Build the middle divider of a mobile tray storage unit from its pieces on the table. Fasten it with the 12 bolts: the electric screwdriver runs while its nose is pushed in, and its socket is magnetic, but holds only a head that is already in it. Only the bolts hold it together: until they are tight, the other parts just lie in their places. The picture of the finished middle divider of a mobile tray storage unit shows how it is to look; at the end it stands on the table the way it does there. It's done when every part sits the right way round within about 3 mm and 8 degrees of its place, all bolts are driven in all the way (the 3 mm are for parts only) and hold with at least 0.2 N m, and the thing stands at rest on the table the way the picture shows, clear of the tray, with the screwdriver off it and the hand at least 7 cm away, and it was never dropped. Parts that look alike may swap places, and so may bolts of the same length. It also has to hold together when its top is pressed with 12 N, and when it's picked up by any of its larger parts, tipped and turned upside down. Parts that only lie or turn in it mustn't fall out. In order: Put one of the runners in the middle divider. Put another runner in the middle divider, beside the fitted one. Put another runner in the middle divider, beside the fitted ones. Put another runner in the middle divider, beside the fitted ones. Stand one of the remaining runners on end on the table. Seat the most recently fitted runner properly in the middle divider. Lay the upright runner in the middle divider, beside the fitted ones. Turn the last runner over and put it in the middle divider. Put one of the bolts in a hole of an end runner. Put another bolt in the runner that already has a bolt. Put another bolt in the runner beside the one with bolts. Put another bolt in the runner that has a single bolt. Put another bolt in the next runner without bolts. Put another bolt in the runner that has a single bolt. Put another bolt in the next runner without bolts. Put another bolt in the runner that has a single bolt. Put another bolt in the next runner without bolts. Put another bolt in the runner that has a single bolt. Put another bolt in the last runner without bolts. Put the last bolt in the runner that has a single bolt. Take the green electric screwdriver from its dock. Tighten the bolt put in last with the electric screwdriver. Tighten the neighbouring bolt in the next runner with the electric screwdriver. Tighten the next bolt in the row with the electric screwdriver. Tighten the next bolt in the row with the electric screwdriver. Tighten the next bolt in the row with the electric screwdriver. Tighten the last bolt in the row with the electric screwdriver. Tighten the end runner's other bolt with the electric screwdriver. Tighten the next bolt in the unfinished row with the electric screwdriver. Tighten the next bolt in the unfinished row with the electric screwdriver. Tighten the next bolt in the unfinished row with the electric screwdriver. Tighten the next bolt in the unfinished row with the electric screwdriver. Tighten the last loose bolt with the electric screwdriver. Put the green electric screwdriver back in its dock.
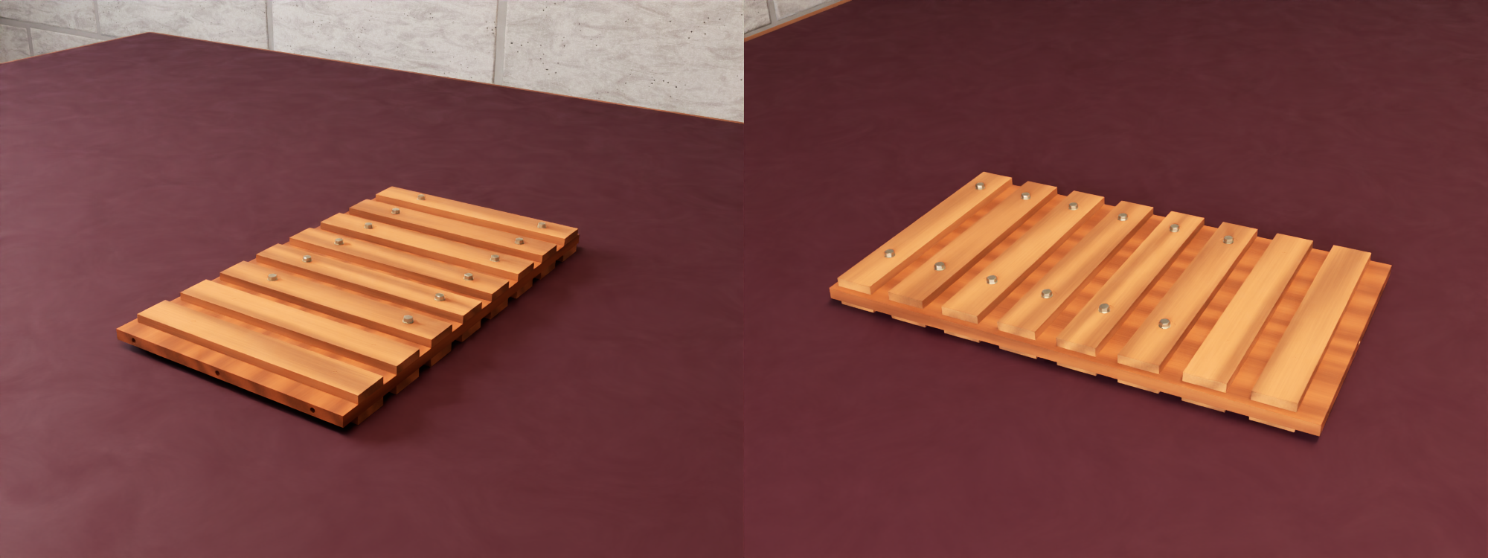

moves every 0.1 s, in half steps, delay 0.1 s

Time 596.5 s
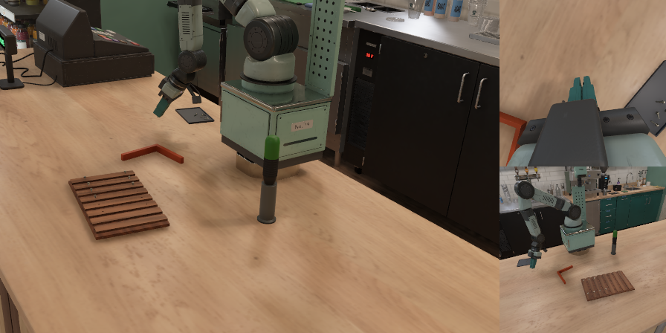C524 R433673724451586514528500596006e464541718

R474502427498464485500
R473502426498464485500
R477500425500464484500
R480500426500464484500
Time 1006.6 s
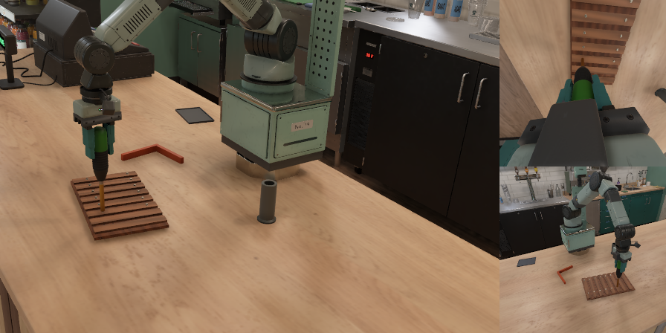C524 R423643568500600500576500564036e479536604

hold
R500506500
hold
R500508500
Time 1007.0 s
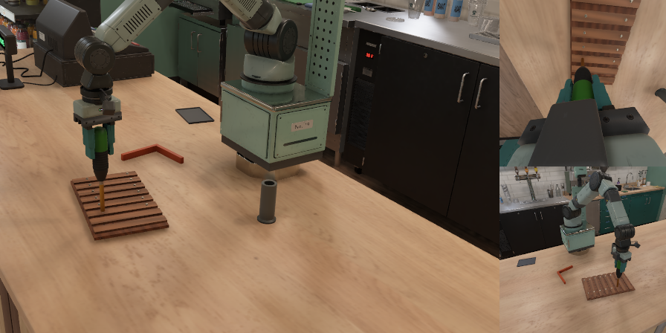C524 R423643568500600500576500564036e479536604

hold
hold
hold
hold
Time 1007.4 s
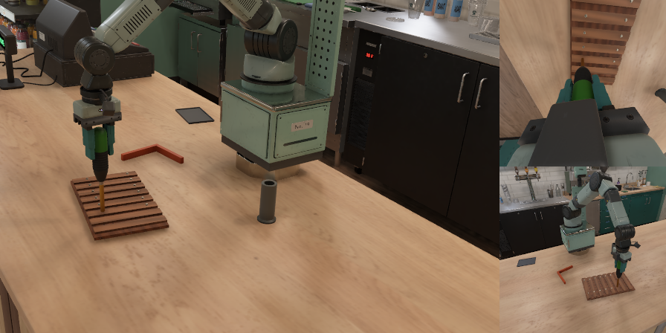C524 R423643568500600500577500564036e478537604

hold
hold
hold
R501508502
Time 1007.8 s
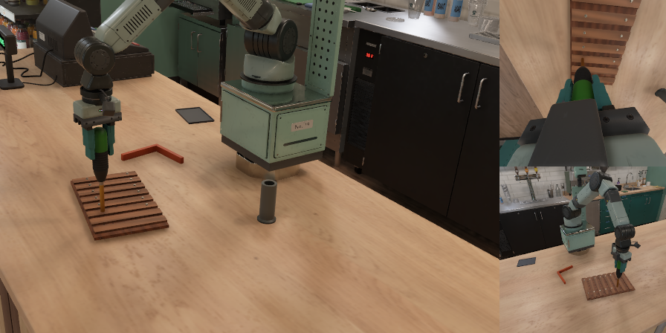C524 R423643568500600500576500564036e479537604

hold
hold
R500506500
hold
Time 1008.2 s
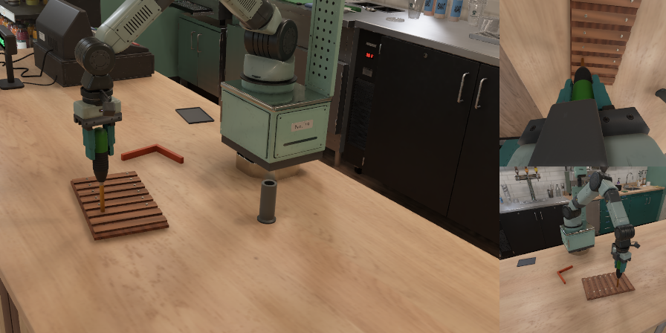C524 R423643568500600500576500564036e479537604

hold
hold
hold
R500508500
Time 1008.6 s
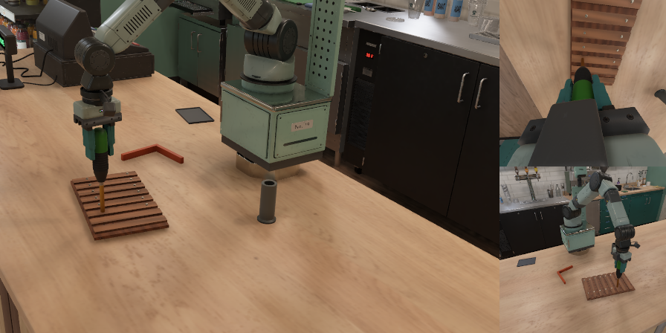C524 R423643568500600500576500565036e478537604

hold
hold
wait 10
R501506502497500499500
R499502505496500498500
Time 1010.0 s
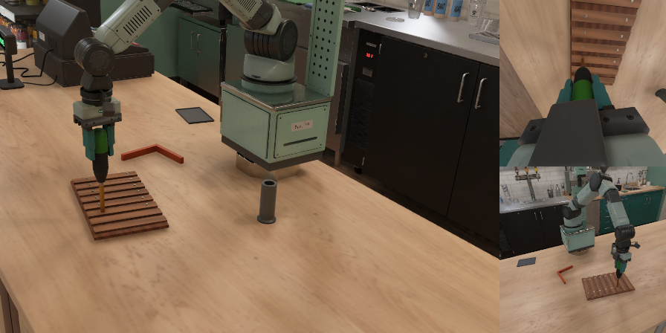C524 R423644568500600500576500564036e478537604

R496500509493500495500
R491500517488500491500
R484500523484500484500
R478504529479500480500
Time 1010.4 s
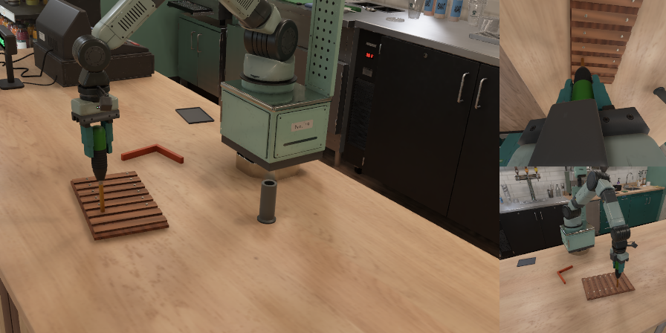C524 R421643571504600493576501565036e475535607

R474508531475500477500
R473512534475500477500
R474512531475500477500
R474512531476500479500
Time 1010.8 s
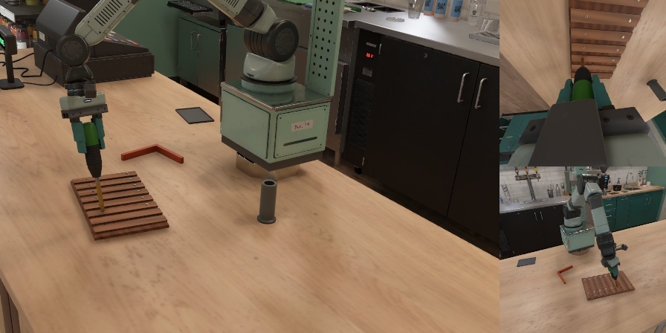C524 R416644577520595476577500564036e462537619

R478508526481500483500
R487496517490500490500
R492486509494500494500
R495484503
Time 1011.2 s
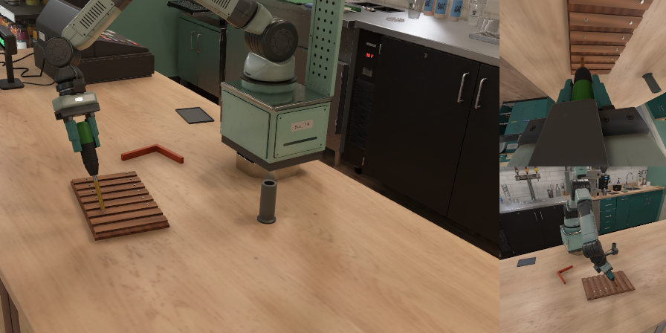C524 R412645582529589465577500564036e453541628

R498490504
R498494501
hold
hold
hold
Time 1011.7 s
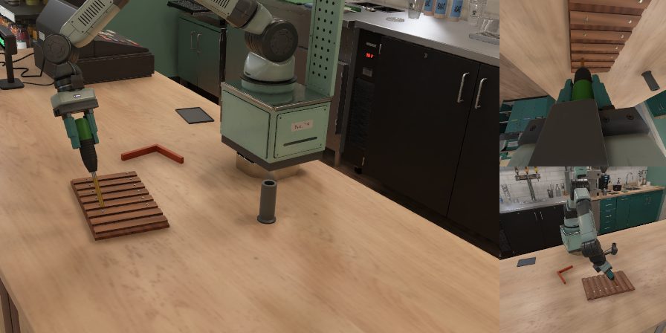C524 R411644582530588464577500564036e452541629

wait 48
R500496500
R500490500
R503484501
R507474500500498500500
R521466500500496500500
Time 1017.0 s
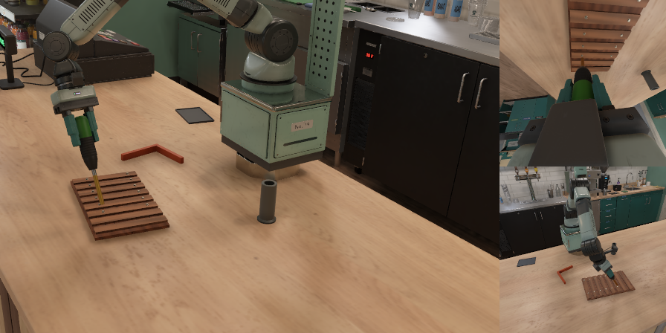C524 R412642582530588464577500564036e453540629

R541460499504492502500
R563460498506488506500
R581464497507484508500
R597468497507482508500
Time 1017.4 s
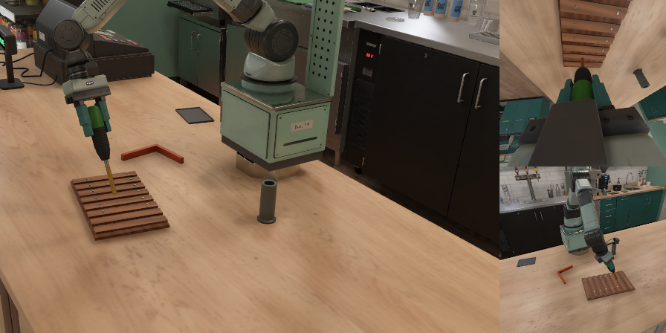C524 R421635582529590469572500569036e460532629

R605474497509480508500
R606476499509482508500
R607478498509480508500
R603478498508480509500
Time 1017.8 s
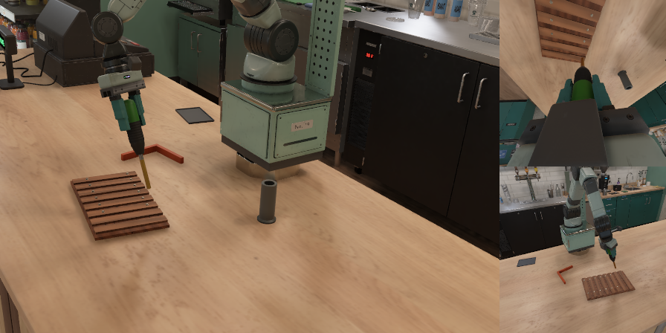C524 R443629581527594478563500578036e474520628

R606478496508480509500
R604476495506482510500
R608472495506482510500
R607472498506482510500
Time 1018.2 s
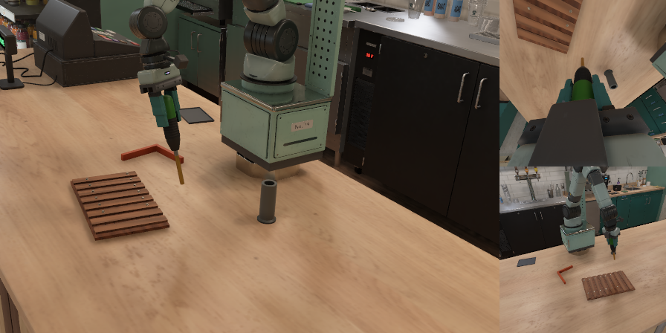C524 R464625581522597486551500586036e490511629

R606470499506480510500
R606472499506480510500
R605472497507480512500
R602476496505482513500
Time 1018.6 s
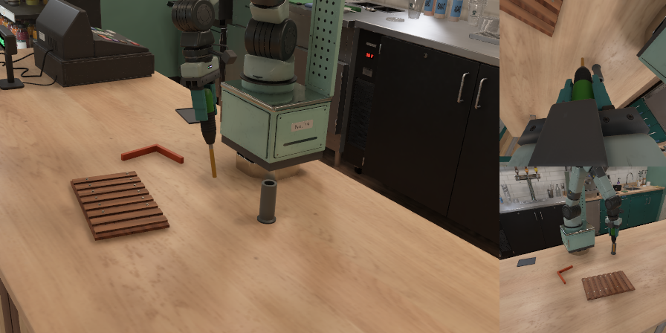C524 R486620580515599493539500592036e504505634

R603476493504482511500
R602476492503482510500
R599476491504482511500
R588482493503484510500
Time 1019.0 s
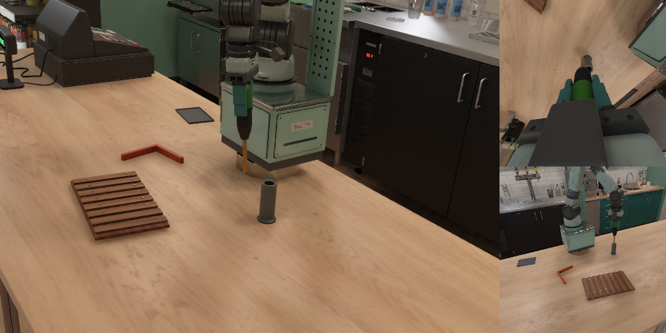C524 R507615579507600498527500596036e515502639

R575496493502486508500
R557514495501488506500
R535536496
R515550498
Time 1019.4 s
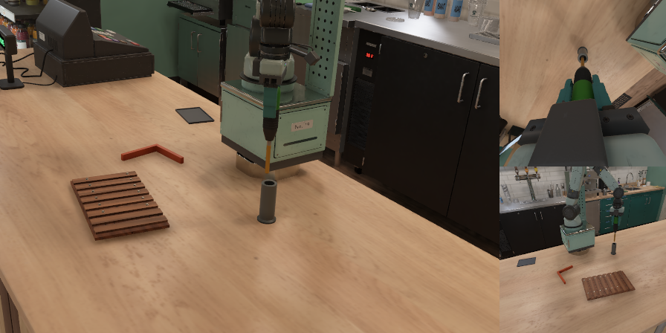C524 R521616578501600500517500598036e520502638

R504558500500500500500
R502560499
R499560498
R498558501
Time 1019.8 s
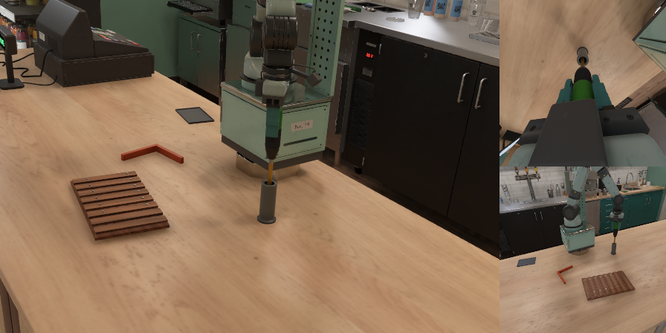C524 R522629577501600500517500598036e520505629

R498554501
R500546500
R500536500
R499526503
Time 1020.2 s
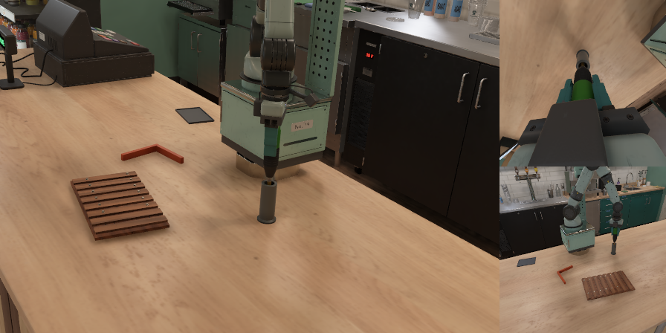C524 R522640578501600500517500598036e520510620

R499520503
R499516503
R500514500
R502512499
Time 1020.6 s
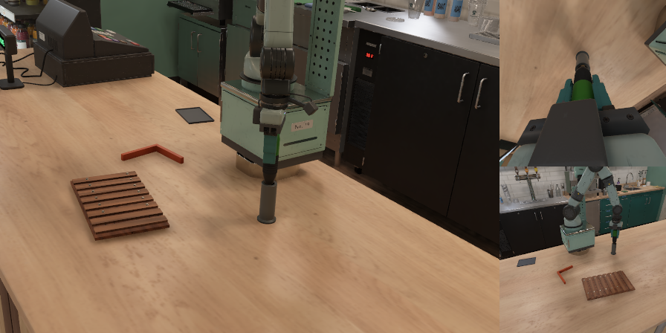C524 R522644578501600500517500598036e520513615

R502508499
R500504500
hold
hold
hold
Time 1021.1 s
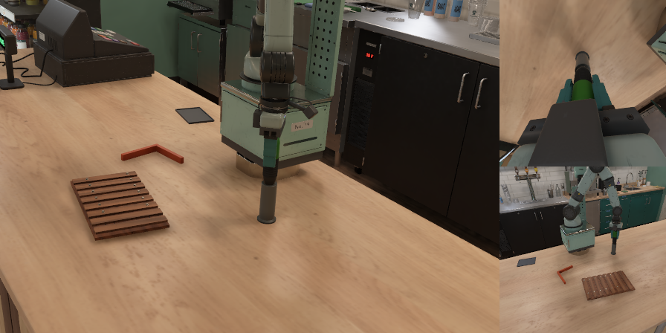C524 R522646578501600500517500598036e520514614

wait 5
R500502500501500502524
hold
hold
hold
hold
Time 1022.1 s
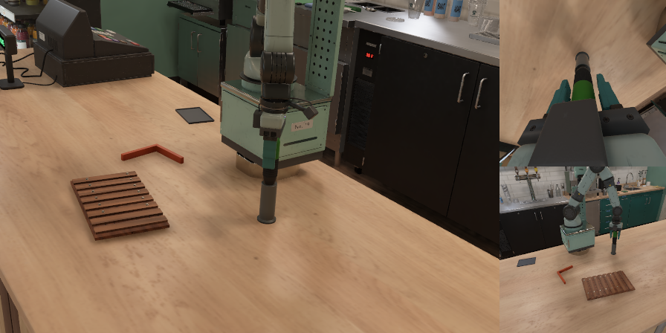C524 R522646578500600500518499598059e520514613

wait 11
R500498500
R501490502
R501478502
R501464502
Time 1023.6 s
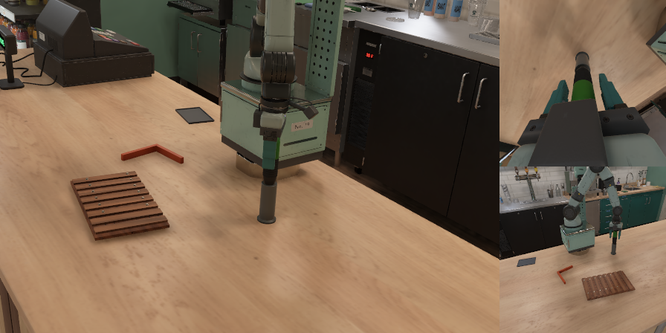C524 R522645578500600501517499598060e521514614

R500450500
R499440498
R499434498
R500432500
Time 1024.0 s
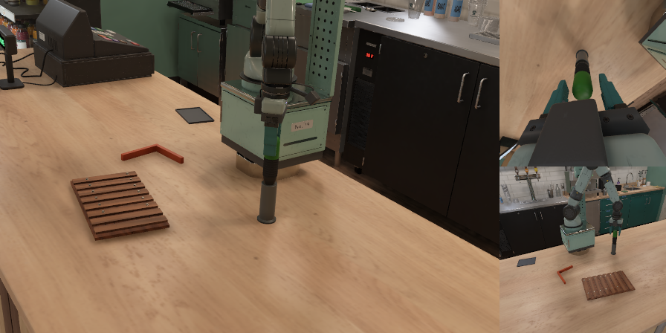C524 R522636578500600500517500598060e521509622

R500432500
R499438498
R499452498500500500500
R499468498
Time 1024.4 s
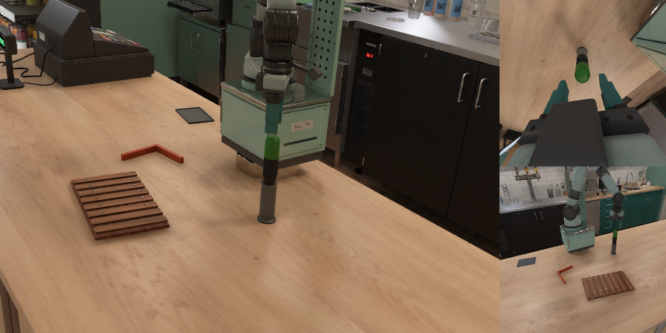C524 R522622578500600500517500598060e521504633

R500482500
hold
R500498500
hold
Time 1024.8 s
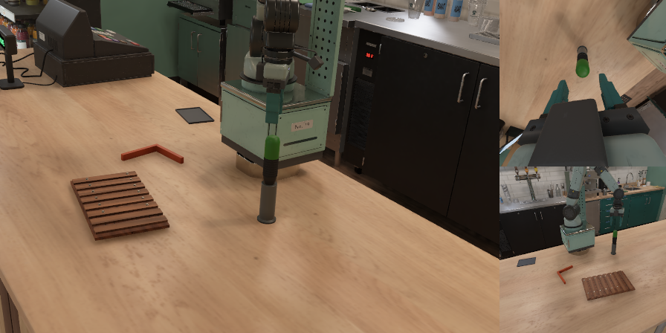C524 R522618578500600500517500598060e521503637

hold
hold
hold
hold
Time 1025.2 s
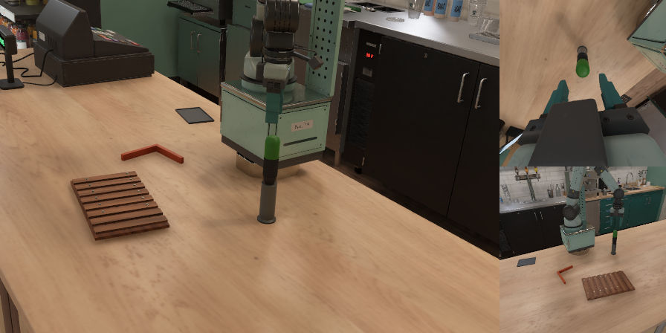C524 R522617578500600500517500598060e521503637

hold
hold
hold
hold
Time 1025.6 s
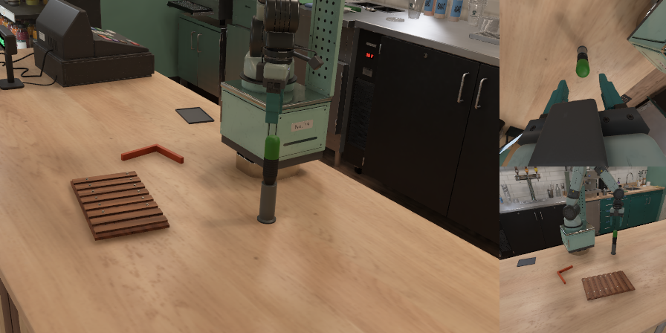C524 R522618578500600500517500598060e521503637

done
